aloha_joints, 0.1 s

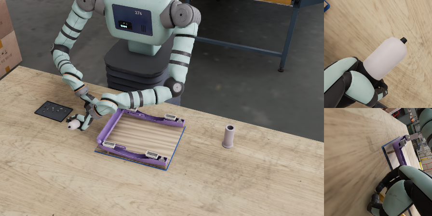R joints 23 33 -37 109 76 -76 -37, 396 -77 -2, 30 3 -95, -15 99 -2, 2, tips 15 29 90, 15 48 90, 5 38 52. L joints 42 12 -42 78 63 -50 141, 527 -113 63, 14 -99 -6, -40 -11 91, 0, tips 13 -32 102, 17 -37 103, 3 -36 101. Torso joints 240. Base. Camera 1477 688 1132, -71 -28 -64, -37 93 1
[0.735, 0.210, -0.733, 1.361, 1.093, -0.873, 2.454, 0.00, 0.013, -0.032, 0.102, 0.017, -0.037, 0.103, 0.003, -0.036, 0.101, 0.410, 0.572, -0.641, 1.911, 1.332, -1.329, -0.654, 0.02, 0.015, 0.029, 0.090, 0.015, 0.048, 0.090, 0.005, 0.038, 0.052, 0.240, 0.000, 0.000, 0.000]

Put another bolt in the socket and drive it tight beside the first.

[0.733, 0.208, -0.733, 1.365, 1.081, -0.877, 2.468, 0.00, 0.020, -0.048, 0.096, 0.014, -0.015, 0.088, 0.004, -0.035, 0.101, 0.411, 0.570, -0.641, 1.903, 1.332, -1.327, -0.660, 0.08, 0.015, 0.026, 0.091, 0.014, 0.052, 0.093, 0.005, 0.038, 0.053, 0.240, 0.000, 0.000, 0.000]
